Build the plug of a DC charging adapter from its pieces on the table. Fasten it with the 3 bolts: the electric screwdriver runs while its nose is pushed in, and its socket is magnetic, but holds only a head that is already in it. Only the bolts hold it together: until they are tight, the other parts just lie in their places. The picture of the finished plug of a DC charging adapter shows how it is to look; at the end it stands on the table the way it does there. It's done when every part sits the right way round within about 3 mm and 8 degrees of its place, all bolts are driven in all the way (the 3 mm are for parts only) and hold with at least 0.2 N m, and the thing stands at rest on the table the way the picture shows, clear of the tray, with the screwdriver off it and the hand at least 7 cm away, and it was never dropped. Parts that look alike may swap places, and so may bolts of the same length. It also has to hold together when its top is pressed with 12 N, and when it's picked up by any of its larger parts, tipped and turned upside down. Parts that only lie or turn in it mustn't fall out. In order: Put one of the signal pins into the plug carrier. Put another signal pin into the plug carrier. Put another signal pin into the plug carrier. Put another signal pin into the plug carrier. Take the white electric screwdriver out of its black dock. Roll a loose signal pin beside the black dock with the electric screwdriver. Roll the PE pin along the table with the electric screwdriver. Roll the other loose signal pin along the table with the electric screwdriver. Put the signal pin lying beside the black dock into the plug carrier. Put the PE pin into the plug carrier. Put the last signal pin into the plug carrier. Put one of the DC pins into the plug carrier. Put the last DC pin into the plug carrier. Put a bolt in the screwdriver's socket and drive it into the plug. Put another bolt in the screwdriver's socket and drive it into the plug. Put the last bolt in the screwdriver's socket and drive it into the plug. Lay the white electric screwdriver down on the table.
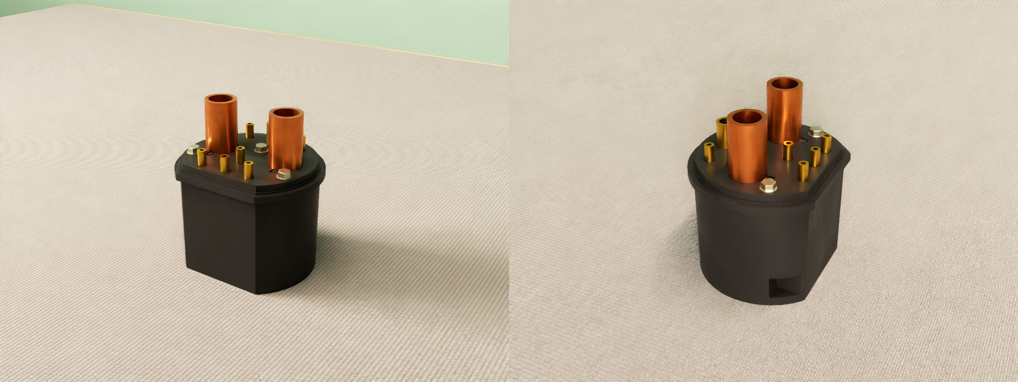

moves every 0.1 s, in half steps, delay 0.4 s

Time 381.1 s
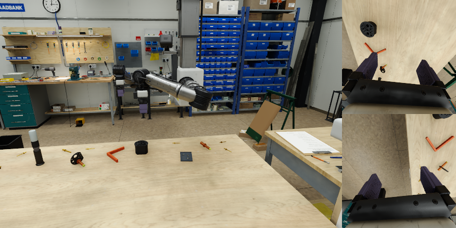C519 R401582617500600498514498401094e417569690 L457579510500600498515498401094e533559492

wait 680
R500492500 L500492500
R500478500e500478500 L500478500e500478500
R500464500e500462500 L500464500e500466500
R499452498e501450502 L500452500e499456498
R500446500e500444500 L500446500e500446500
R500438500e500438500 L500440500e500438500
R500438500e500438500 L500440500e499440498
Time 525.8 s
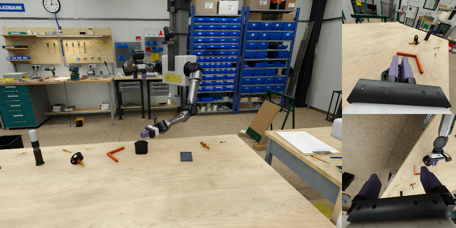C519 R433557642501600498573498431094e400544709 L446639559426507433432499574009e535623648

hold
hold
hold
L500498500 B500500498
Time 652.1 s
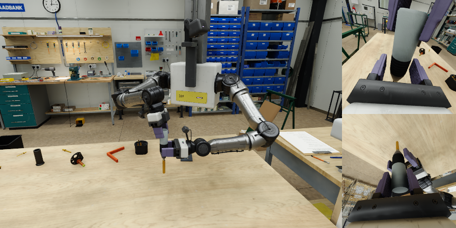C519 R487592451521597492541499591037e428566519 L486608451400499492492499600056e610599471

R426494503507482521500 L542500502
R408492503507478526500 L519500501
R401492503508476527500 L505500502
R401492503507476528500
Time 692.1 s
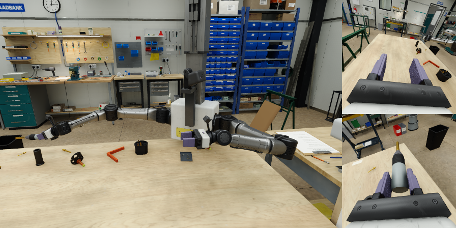C519 R280636549407533514515500599037e386610596 L508597453400500492492499600056e632614466

R510568501
R508548502 L498500501
R503524501
R500508500
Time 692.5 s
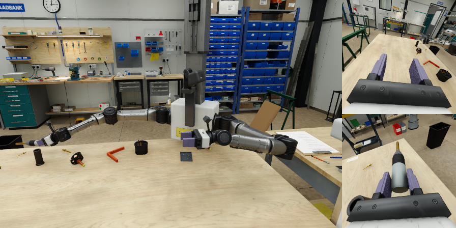C519 R278648548407533514514500599037e386614591 L508597453400500492492499600056e632614466

hold
hold
hold
hold
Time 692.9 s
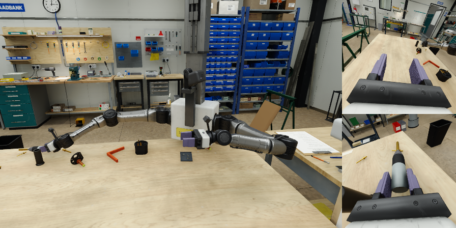C519 R280658549407533514515500599037e386619591 L508597453400500492492499600056e632614466

R497496499
hold
hold
hold
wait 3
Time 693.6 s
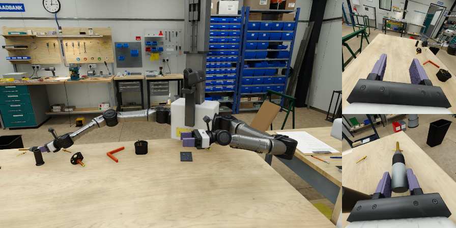C519 R280658549407533514515500599037e386619591 L508597453400500492492499600056e632614466

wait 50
R497498499
R487500498
R476504495
R468508493
R468512493501498502500
R482514496
R494514501
R497514504
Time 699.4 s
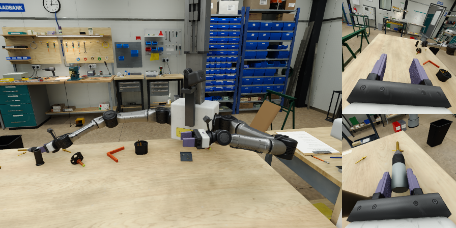C519 R278659548407533514514500599037e386620587 L508597453400500492492499600056e632614466

R498510505
R499504510
R503502517500502500500
R506500515500508500500
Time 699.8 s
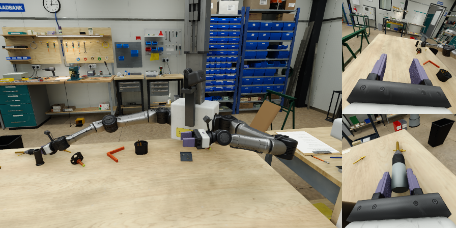C519 R274662547407533513513499599037e388625579 L508597453400500492492499600056e632614466

R509500511500516500500
R515498498499520498500
R521496488499522498500
R519494485500518500500
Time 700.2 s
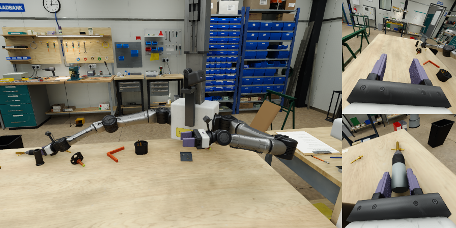C519 R274664549406532513513500599037e387626581 L507597453400500492492499600056e632614466

R513488490500514500500
R507480496
R501472497
R504470503e494470522
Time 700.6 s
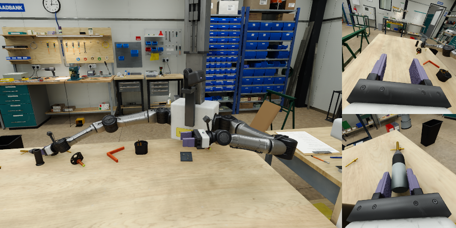C519 R277664549409533525526500596037e388626578 L507597453400500492492499600056e632614466

R513472502
R528478505
R540484505
R538486506
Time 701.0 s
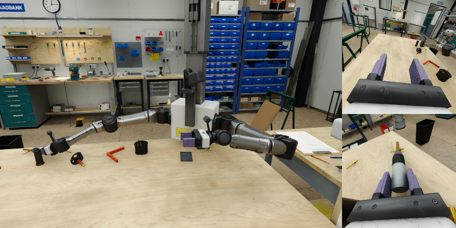C519 R279660548411534531533500595037e388624577 L508597453400500492492499600056e632614466

R525492504
R512494500
hold
hold
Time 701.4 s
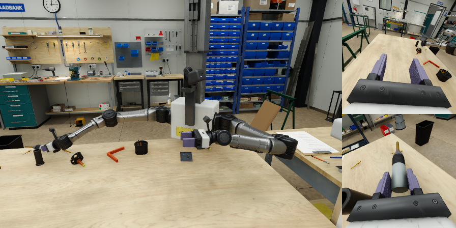C519 R285656549411533530532500595037e386617587 L508597453400500492492499600056e632614466

hold
hold
hold
hold
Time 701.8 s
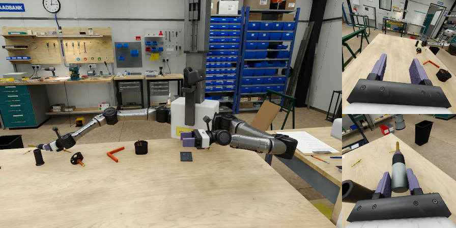C519 R289655549411534530532500595037e386615592 L508597453400500492492499600056e632614466

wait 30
R500494500
R503484501501504502500
R505470502501508502500
R508446498501512502500
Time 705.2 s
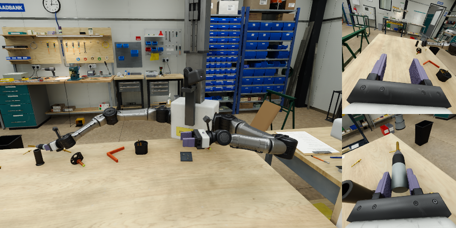C519 R289655549411534530532500595037e386615592 L508597453400500492492499600056e632614466

R512426498501518502500
R516418496501520502500
R516422496501518502500
R511440496499514503500
